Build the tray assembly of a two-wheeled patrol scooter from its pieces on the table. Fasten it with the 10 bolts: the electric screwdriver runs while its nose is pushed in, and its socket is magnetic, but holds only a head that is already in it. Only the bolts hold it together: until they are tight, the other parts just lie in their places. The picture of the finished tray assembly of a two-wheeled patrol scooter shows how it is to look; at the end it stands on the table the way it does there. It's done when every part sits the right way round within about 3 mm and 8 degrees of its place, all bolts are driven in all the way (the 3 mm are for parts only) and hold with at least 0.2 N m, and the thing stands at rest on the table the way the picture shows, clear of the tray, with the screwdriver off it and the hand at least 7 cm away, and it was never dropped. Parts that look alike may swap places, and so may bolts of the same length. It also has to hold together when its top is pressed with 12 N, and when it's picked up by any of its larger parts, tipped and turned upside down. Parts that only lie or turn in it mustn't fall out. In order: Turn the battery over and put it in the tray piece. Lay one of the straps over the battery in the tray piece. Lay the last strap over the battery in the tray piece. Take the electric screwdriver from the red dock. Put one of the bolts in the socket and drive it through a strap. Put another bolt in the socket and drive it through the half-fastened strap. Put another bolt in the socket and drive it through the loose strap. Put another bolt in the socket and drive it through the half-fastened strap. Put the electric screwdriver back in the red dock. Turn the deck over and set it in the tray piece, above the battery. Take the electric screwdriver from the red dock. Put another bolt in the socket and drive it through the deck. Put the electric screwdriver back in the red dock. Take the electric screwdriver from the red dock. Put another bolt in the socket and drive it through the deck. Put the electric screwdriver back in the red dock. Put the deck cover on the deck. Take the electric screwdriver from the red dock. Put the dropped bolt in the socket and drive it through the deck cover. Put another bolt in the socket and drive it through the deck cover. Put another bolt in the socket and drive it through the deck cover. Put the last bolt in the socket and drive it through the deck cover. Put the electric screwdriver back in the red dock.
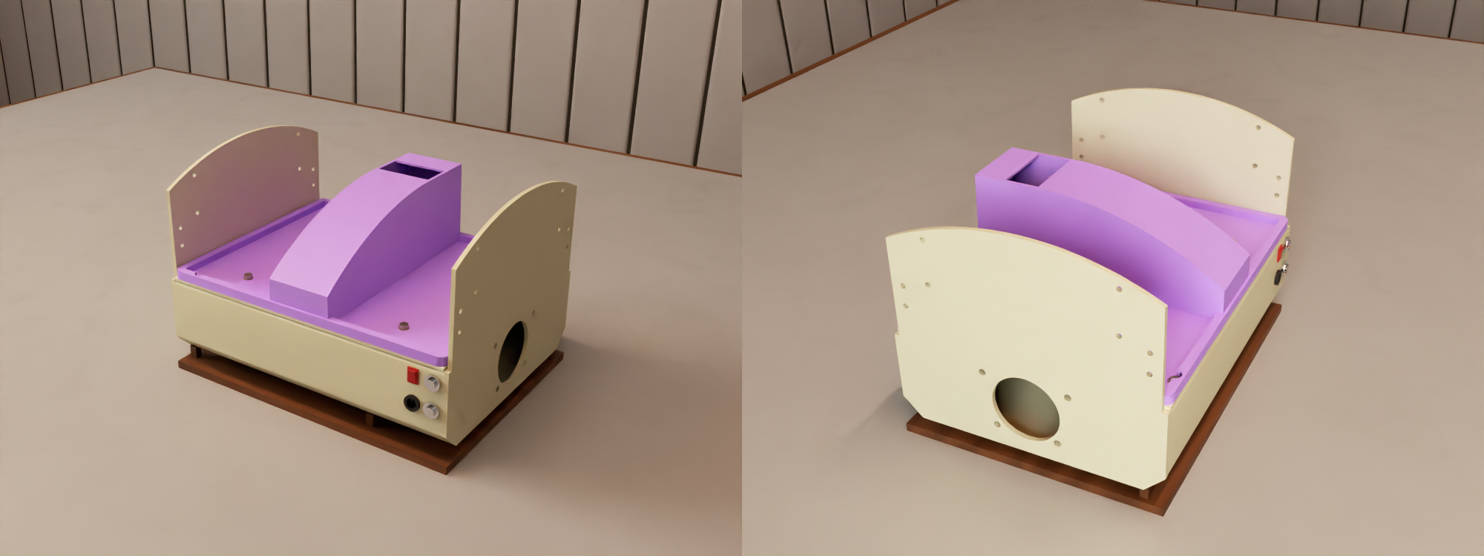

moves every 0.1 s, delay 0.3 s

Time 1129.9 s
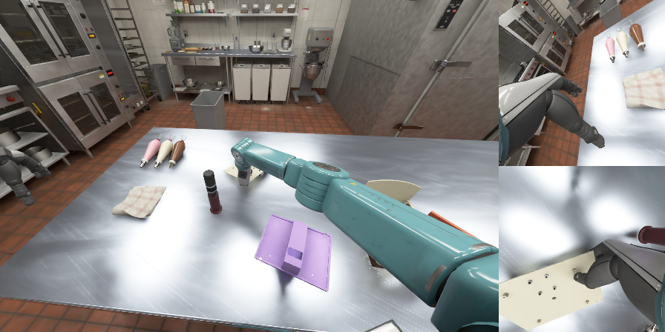C540 R498631389512559580475579445004t516545623i521565624m505562625e538567312 L358581326500600500550500413096t515510624i522396625m504396625e368532232 E484541

R495466490499500501500t500508496i500496499m500491496
R499467491499500502500t500507497i499495498
R501473493498501503500m500490496e513488505
R502478496497502504500
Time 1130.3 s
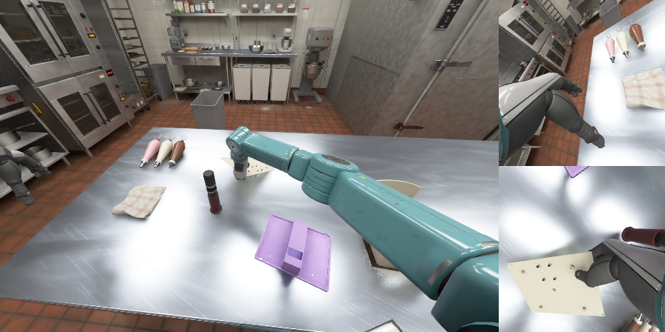C540 R494619386511560579475579444000t517551621i521564624m505561625e542564314 L358581326500600500550500413096t515510624i522396625m504396625e368532232 E484541

R501482498495503507500i500495499
R501486500494504508500t499507497
R502486501494505509500
R502486501494505509500t499508497
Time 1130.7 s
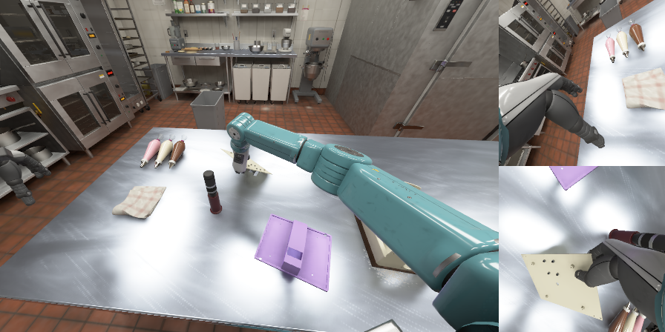C540 R495609383510563577470576442000t517550621i520564624m505560625e547559316 L358582327500600500550500413096t515510624i522396625m504396625e368532232 E484541

R503487501494504509500
R503487501494504509500i500494498m500491495
R503487501494504509500
R502487501494505509500m500490495
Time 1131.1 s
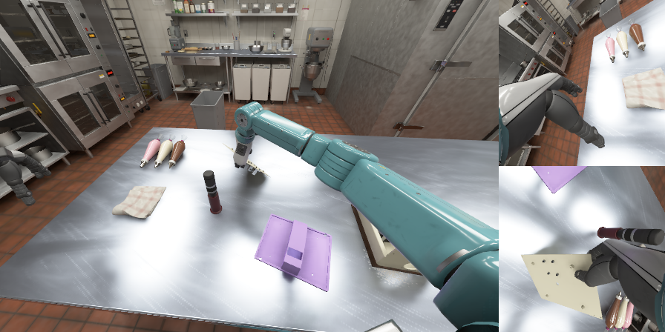C540 R495604384506571570456565438000t517550622i521563624m505560625e549557317 L358582326500600500550500413096t515510624i522396625m504396625e368532232 E484541

R503488501495505509500
R503489502495505509500
R505491503495505509500t498509496m500491496
R507492504496506509500
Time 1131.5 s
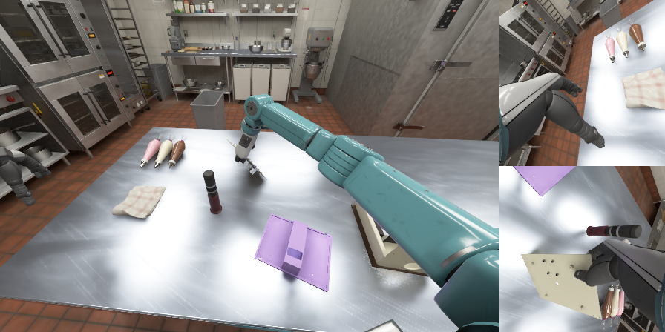C540 R496599384500577563444553436000t517550622i521563624m505559624e551556318 L358582326500600500550500413096t515510624i522396625m504396625e368532232 E484541

R510493505497506509500
R511494505497506509500
R511496505497506509500
R510496505497506509500i500495499
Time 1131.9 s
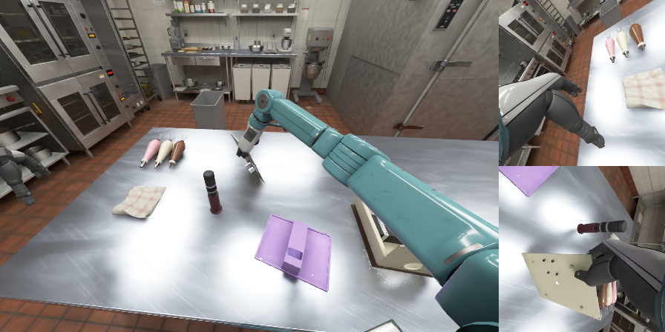C540 R499596386495581558433540438000t516549622i521563624m504559624e554555318 L358582326500600500550500413096t515510624i522396625m504396625e368532232 E484541

R511495505498507509500m500491495
R510495505498507510500
R510495504497507510500
R509495504497506509500m501490495
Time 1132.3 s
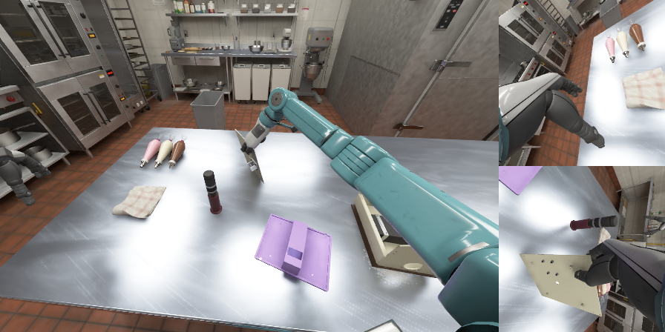C540 R503594388489582556423528443000t516549622i521562624m504559625e558557318 L358582327500600500550500413096t515510624i522396625m504396625e368532232 E484541

R510496504498507509500
R512497503498507509500t498510496m501492496
R514499502499508508500
R513501500499508508500t497511495i500494498
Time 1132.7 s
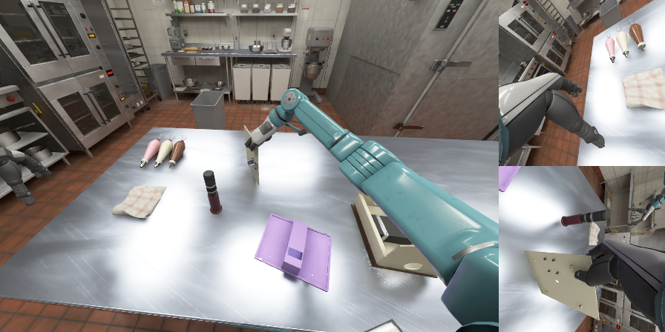C540 R507593390483583554414515450000t516549622i521563624m504558624e564559317 L358582326500600500550500413096t515510624i522396625m504396625e368532232 E484541

R511501499500507507500
R509500499500505505500
hold
R501498499500501501500
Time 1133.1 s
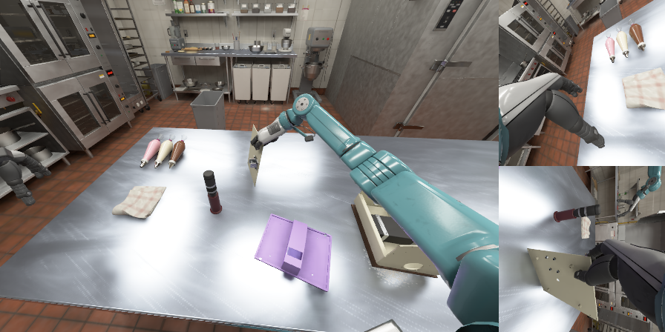C540 R512594391479581554408503461000t517548623i521563624m505558624e571564314 L358582327500600500550500413096t515510624i522396625m504396625e368532232 E484541

hold
hold
hold
Rt496511495
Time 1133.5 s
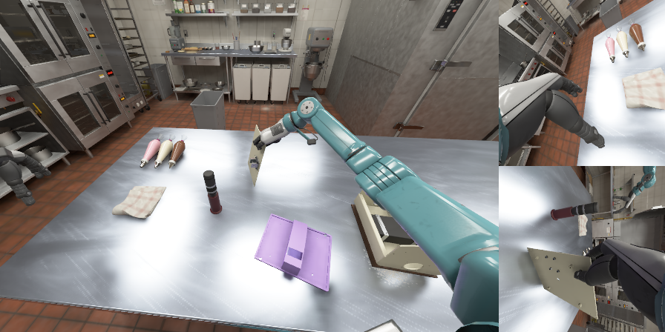C540 R514594391479581555407500464000t516548623i521562624m505558624e574566313 L358582326500600500550500413096t515510624i522396625m504396625e368532232 E484541

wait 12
Ri500495499
hold
hold
Ri500495498
hold
hold
Rt496512495
hold
hold
hold
hold
hold
Rt495511494
hold
hold
hold
hold
hold
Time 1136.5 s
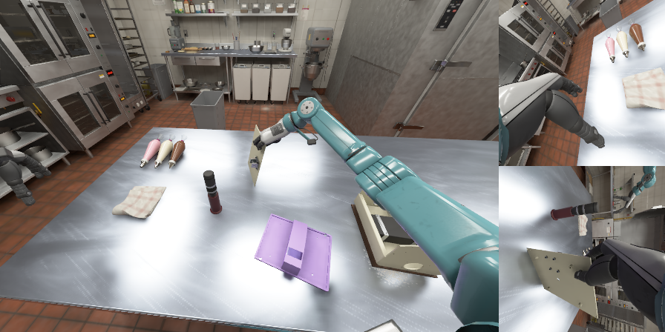C540 R514594391479581555407500464000t516548623i521562624m505558624e574566313 L358582326500600500550500413096t515510624i522396625m504396625e368532232 E484541

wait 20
R499498500t495509496i500496499m500493497
R494500503500503500500t496506498i500499500m500494498e497497502
R488502506500505500500t496504498i500501500m500495498
R485504508500506500500t497503498m500496498
R484507510500507500500t498503499i500502501m500497499
R484508511500507499500t499502499i500499500
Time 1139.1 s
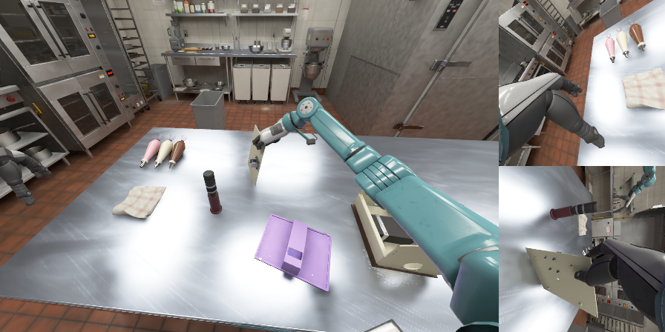C540 R513594391479581555406500465000t515548623i521562624m505558624e573566313 L358582327500600500550500413096t515510624i522396625m504396625e368532232 E484541

R485507509500507499500i500499500m500498500
R487505508500506500500t500502499
R490506507500505500500i500501500m500499500
R494505505500503500500t500501500
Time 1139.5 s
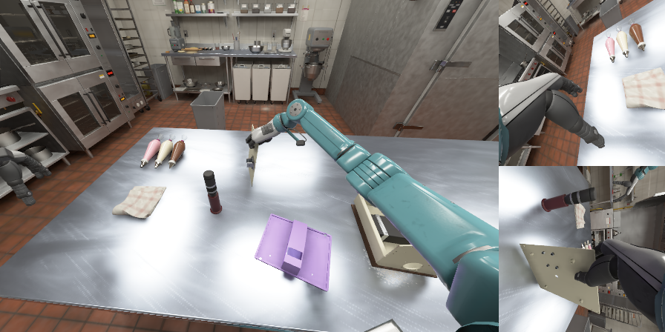C540 R507595395485581557403500474000t514546623i521564625m504558624e568565315 L358582327500600500550500413096t515510624i522396625m504396625e368532232 E484541

Rt500499500m500500499
Rm500500499
Ri500499500
Ri500497500
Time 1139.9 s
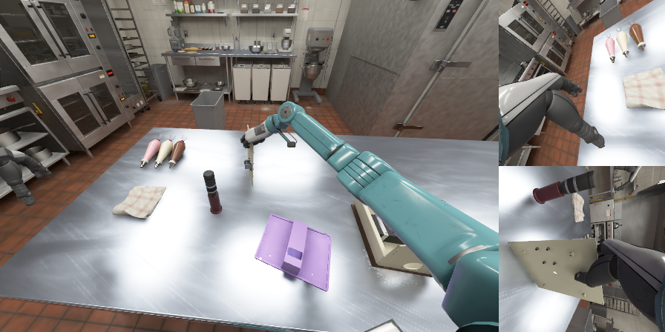C540 R502597398489581558402500481001t514546623i521564624m504559625e563565315 L358582327500600500550500413096t515510624i522396625m504396625e368532232 E484541

Ri500496500
Ri500496500
Ri500496500
Rt501497501i500501501m500501501
Ri500503500m500498501
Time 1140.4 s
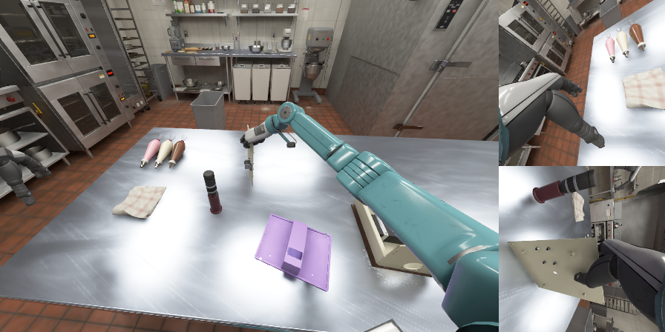C540 R502597398489581558402500481001t514544623i521561625m504560624e563565315 L358582327500600500550500413096t515510624i522396625m504396625e368532232 E484541

Rm500497501
Ri500501500m500496500
Ri500501500m500495500
R500498499i500501500m500495500
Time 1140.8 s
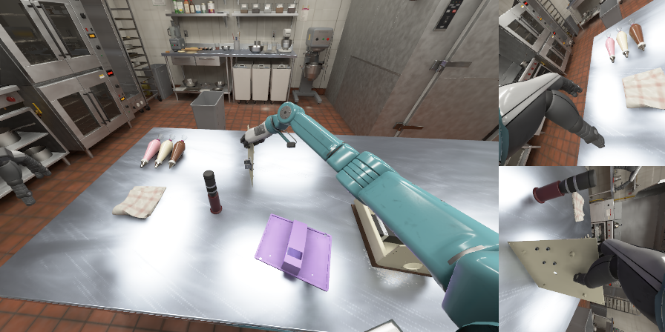C540 R502597398489581558402500481003t515542624i521561625m504559625e563565315 L358582327500600500550500413096t515510624i522396625m504396625e368532232 E484541

Rt501502500i499500500m500500499
Rt501510497i499495499m500499499
R500500500t502518493i499490497m500497497
Rt502519492i500489497m500494497
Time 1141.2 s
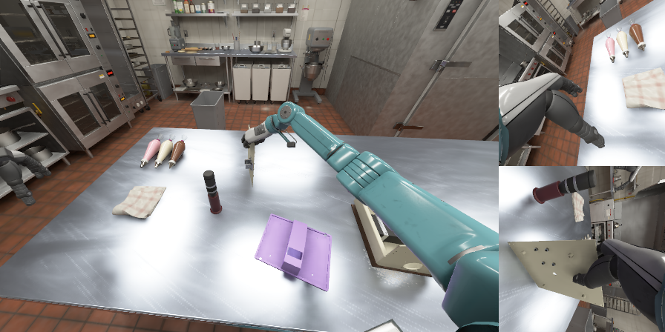C540 R502597398489581558402500481003t515541624i521563625m504555626e564565315 L358582327500600500550500413096t515510624i522396625m504396625e368532232 E484541

Rt502515493m500492496
Rm500491496
Rm501491496
Rt501515493
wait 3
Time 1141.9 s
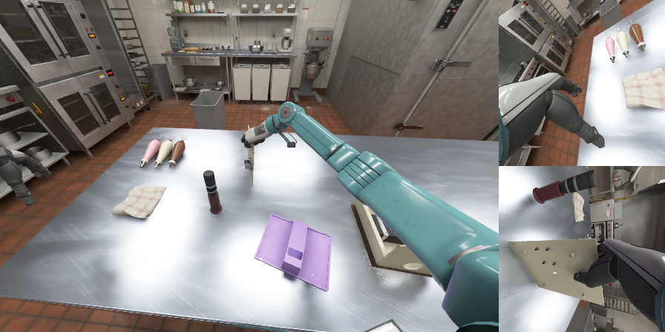C540 R502597398489581558402500481000t515545623i521557624m504556625e564565315 L358582327500600500550500413096t515510624i522396625m504396625e368532232 E484541

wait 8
Rt501515494
E501496
E503478
E506454
E508437
E507440
hold
hold
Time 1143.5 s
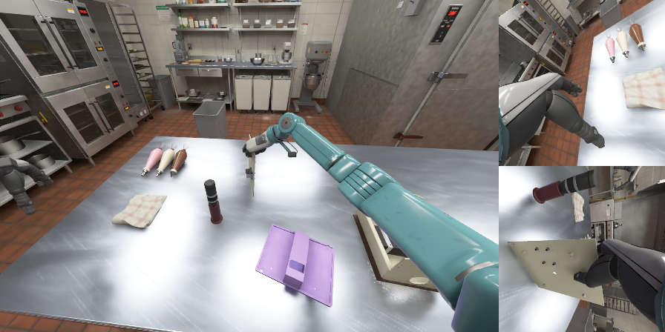C536 R504599397489581558402500482000t515545623i521557624m505556625e564567314 L359583327500600500549500413096t515510624i522396625m504396625e368534233 E485536

hold
hold
hold
hold
